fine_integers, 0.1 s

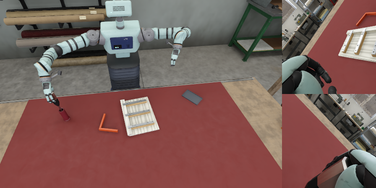R 639 -462 233, 5 4 -100, 100 0 5, 23, tips 1 21 103, 19 57 105, 3 57 105. L 473 342 291, 0 0 -100, -94 34 0, 2, tips 15 -29 91, 15 -51 91, 6 -36 63. Base. Camera 1325 -16 981, -66 10 -75, 14 99 1
63943,-46192,23292,22151,22122,1005,2316,88,2098,10295,1935,5662,10535,281,5686,10495,47314,34223,29134,18001,-25720,-12,181,1479,-2895,9076,1543,-5062,9147,561,-3609,6276,0,0,0

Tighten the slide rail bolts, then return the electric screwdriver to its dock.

63891,-46135,20858,22146,22130,1016,845,799,4199,9762,1720,4246,10027,381,4887,10144,47288,34256,29142,18005,-25724,2,202,1475,-2877,9087,1540,-5074,9155,561,-3609,6286,-12,-23,-1
